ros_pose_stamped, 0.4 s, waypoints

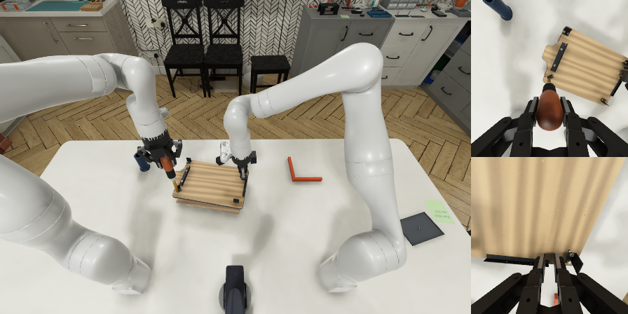R 415 -38 865, 0 -9 -100, 100 3 0, 14. L 349 222 1032, 0 -1 -100, 22 -98 1, 34. Camera -84 -1 1581, 63 -1 -77, -1 -100 0
right_pose: {position: {x: 0.4145, y: -0.0375, z: 0.8649}, orientation: {x: 0.694, y: 0.718, z: -0.030, w: 0.031}}
right_gripper: {position: 0.0144}
left_pose: {position: {x: 0.3490, y: 0.2219, z: 1.0320}, orientation: {x: 0.994, y: 0.109, z: 0.000, w: 0.005}}
left_gripper: {position: 0.0344}

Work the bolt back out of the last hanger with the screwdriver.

right_pose: {position: {x: 0.4152, y: -0.0444, z: 0.8613}, orientation: {x: 0.694, y: 0.718, z: -0.038, w: 0.038}}
right_gripper: {position: 0.0143}
left_pose: {position: {x: 0.3495, y: 0.2234, z: 1.0367}, orientation: {x: 0.994, y: 0.111, z: 0.004, w: 0.010}}
left_gripper: {position: 0.0000}
